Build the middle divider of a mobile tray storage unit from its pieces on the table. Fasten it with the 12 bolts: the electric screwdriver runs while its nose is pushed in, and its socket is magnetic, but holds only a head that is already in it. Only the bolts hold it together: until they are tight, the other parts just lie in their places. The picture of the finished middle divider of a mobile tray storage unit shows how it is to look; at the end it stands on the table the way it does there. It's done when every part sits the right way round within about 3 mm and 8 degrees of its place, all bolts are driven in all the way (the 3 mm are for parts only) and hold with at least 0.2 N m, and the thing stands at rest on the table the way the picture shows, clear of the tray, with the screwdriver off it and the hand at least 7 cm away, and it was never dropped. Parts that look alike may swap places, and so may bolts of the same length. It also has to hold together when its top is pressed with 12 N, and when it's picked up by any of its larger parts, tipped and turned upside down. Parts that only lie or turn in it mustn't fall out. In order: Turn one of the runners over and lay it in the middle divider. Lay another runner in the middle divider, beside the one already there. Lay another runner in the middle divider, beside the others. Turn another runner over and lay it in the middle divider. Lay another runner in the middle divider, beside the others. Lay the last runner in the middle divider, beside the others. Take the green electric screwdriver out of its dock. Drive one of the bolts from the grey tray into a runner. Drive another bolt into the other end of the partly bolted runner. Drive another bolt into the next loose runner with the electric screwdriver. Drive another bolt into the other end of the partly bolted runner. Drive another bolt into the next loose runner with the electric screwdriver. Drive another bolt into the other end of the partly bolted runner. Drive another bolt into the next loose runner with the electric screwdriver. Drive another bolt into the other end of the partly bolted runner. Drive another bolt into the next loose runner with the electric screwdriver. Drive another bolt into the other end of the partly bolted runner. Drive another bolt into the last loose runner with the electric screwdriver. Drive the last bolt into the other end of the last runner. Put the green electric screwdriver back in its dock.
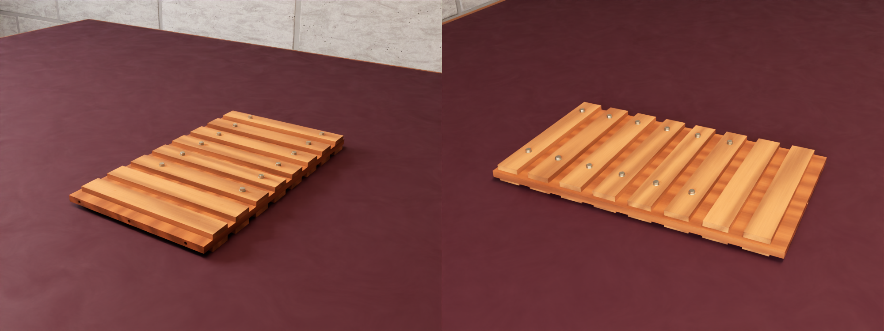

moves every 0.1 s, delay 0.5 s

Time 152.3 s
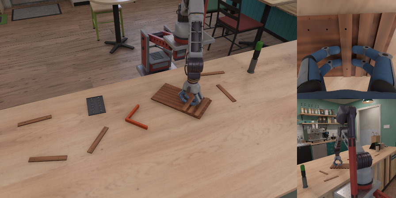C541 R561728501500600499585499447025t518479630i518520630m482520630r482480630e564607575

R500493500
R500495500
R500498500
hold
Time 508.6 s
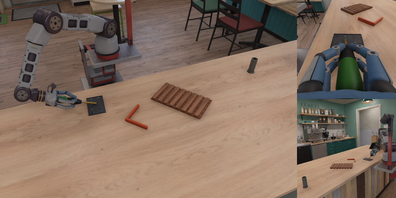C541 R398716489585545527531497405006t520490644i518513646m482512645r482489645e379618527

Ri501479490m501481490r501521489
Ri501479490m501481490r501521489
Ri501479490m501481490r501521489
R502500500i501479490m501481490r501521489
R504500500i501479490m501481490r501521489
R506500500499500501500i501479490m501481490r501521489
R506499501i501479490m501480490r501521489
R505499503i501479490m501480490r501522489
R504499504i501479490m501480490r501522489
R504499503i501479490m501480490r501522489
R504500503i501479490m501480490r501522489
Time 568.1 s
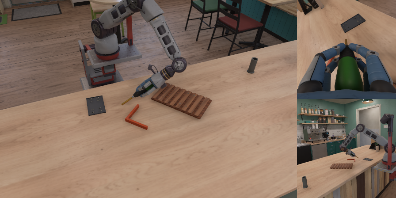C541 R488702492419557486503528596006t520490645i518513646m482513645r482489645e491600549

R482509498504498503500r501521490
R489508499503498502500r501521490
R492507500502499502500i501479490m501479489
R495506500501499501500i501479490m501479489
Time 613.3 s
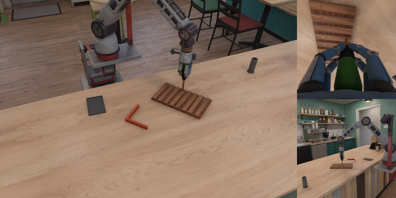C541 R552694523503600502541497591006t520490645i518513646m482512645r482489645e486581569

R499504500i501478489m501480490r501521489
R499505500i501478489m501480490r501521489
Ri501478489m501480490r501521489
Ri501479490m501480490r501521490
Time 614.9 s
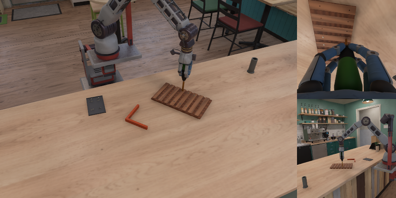C541 R552694523503600502541497591006t520490645i518513646m482512645r482489645e486582569

Ri501479490m501480490r501521489
Ri501479490m501480490r501521489
Ri501479490m501480490r501521490
Ri501479490m501480490r501521490
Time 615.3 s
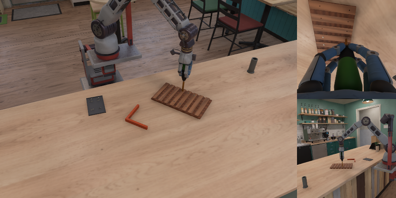C541 R552694523503600502541497591006t520490645i518513646m482512645r482489645e486582569

R499505500i501479490m501480490r501521490
Ri501479490m501480490r501521489
Ri501479490m501480490r501521489
Ri501479490m501480490r501521489
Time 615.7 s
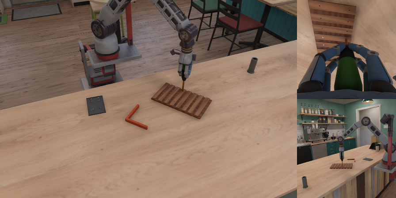C541 R552695523503600502541497591006t520490645i518513646m482512645r482489645e486582569

Ri501479490m501480490r501521490
R500504500i501479490m501479490r501520490
Ri501479490m501480490r501521490
Ri501479490m501480490r501521490
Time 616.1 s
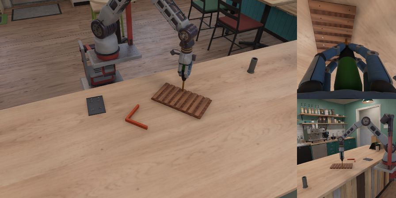C541 R552695523503600502541497591006t520490645i518513646m482512645r482489645e486582569

Ri501479490m501480490r501521490
Ri501479490m501480490r501521490
Ri501479490m501480490r501521490
Ri501479490m501480490r501521490
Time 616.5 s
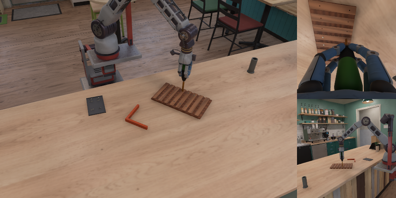C541 R552695524503600502541497591007t520490645i518513646m482513645r482489645e486582569

Ri501479490m501480490r501521490
Ri501479490m501480490r501521490
Ri501479490m501480490r501521490
Ri501479490m501480490r501521490
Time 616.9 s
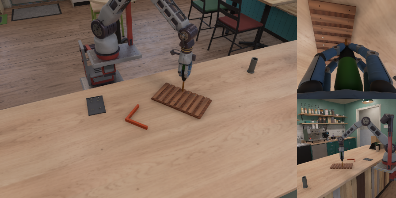C541 R552695524503600502541497591007t520490645i518513646m482513645r482489645e486582569

Ri501479490m501480490r501521490
Ri501479490m501480490r501521490
Ri501479490m501480490r501521490
Ri501479490m501480490r501521490
Ri501479490m501480490r501521490
Ri501479490m501480490r501521490
Ri501479490m501480490r501521490
Ri501479490m501480490r501521490
Ri501479490m501480490r501521490
Ri501479490m501480490r501521490
Rt498513494i501479490m501480490r501521490
Ri501479490m501480490r501521490
Ri501479490m501480490r501521490
Ri501479490m501480490r501521490
Ri501479490m501480490r501521490
Ri501478490m501480490r501521490
Ri501478490m501480490r501521490
Ri501479490m501480490r501521490
Ri501479490m501480490r501521490
Ri501479490m501480490r501521490
Ri501478490m501480490r501521490
Ri501478490m501480490r501521490
Ri501479490m501480490r501521490
Ri501479490m501480490r501521490
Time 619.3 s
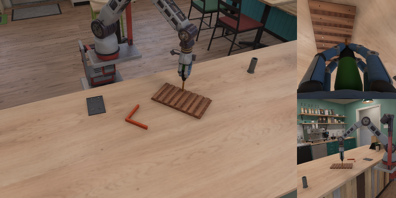C541 R552695524503600502541497591007t520490645i518513646m482513645r482489645e486582569

Ri501479490m501480490r501521490
Ri501479490m501480490r501521490
Ri501479490m501480490r501521490
Ri501479490m501480490r501520490
Ri501478490m501480490r501520490
Ri501479490m501480490r501521490
Ri501479490m501480490r501521490
Ri501479490m501480490r501521490
Ri501479490m501480490r501520490
Ri501479490m501480490r501520490
Ri501479490m501480490r501520490
Ri501479490m501480490r501521490
Ri501479490m501480490r501521490
Ri501479490m501480490r501520490
Ri501479490m501480490r501520490
Ri501479490m501480490r501520490
Ri501479490m501480490r501520490
R500501500i501479490m501480490r501520490
R501498501500500501500i501479490m501480490r501520490
R508498503498500506500i501479490m501480490r501520490
R516501506495500512500i501479490m501480490r501520490
R521502508493500516500i501479490m501480490r501520490
R521503508493500517500i501479490m501480490r501520490
R521504508493500517500i501479490m501480490r501521490
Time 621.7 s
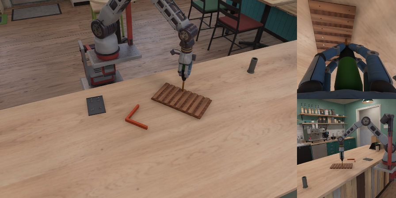C541 R552694524503600502541497591007t520490645i518513646m482513645r482489645e486582569

R520504508493500515500i501479490m501480490r501521490
R516502507494500513500i501479490m501480490r501520490
R511498505496500510500m501480490r501520490
R503492502498500506500i501478489m501480490r501520490
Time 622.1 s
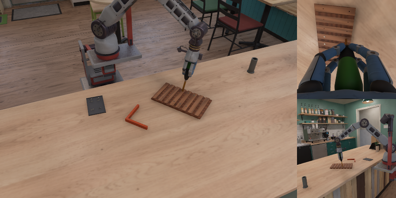C541 R558694526485599495540511591007t520490645i518513646m482513645r482489645e494587570

R494489500499499503500i501478489m501480490r501520490
R483489498500498503500i501478489m501480490r501520490
R475491498500496504500i501478489m501480490r501520490
R466493496501495505500i501478489m501480490r501520490
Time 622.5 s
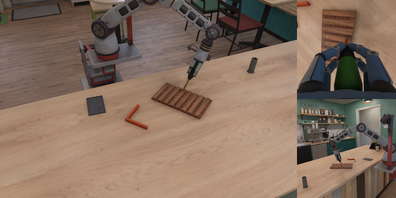C541 R565696529465593487536527589007t520490645i518513646m482513645r482489645e507599573

R459496496501494506500i501478489m501480490r501520490
R453499496501493508500i501478489m501480490r501520490
R450501497502491510500i501478489m501480490r501520490
R450504497503490512500i501478489m501480490r501520490
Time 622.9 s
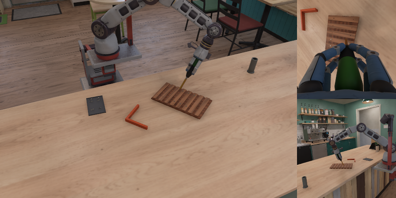C541 R560692528459590485532530590007t520490645i518513646m482513645r482489645e508599574

R451505497503490513500i501478489m501480490r501520490
R452507497503490513500i501478489m501480490r501520490
R451508497503490513500i501478489m501480490r501520490
R451510497504490514500i501478489m501480490r501520490
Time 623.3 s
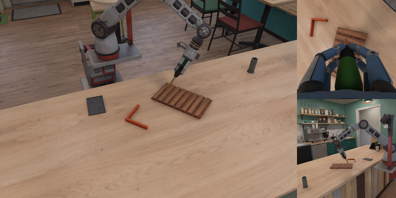C541 R542691527452586481520531593007t520490645i518513646m482513645r482489645e500591574

R450510496504491514500i501478489m501480490r501520490
R450511496504492514500i501478489m501480490r501520490
R451512497505492514500t498513493i501478489m501480490r501520490
R451513497505492514500i501478489m501480490r501520490
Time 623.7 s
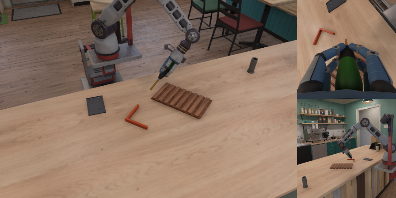C541 R521694525441577477501529596007t520490645i518513646m482513645r482489645e495586574

R451513496505493513500i501478489m501480490r501520490
R451513496505494512500i501478489m501480490r501520490
R452514495505494511500i501478490r501520490
R454513495504495510500i501478490r501520490
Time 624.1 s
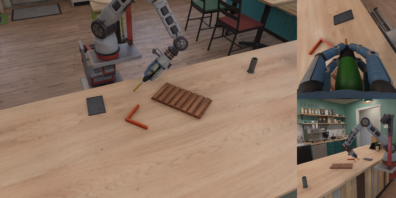C541 R499698523430566473483522596007t520490645i518513646m482513645r482489645e492585572

R457513495503496508500i501478490r501521490
R463512496503497506500i501478490r501521490
R469511497502498505500i501478490r501521490
R478509498502499504500i501478489m501480490r501521490
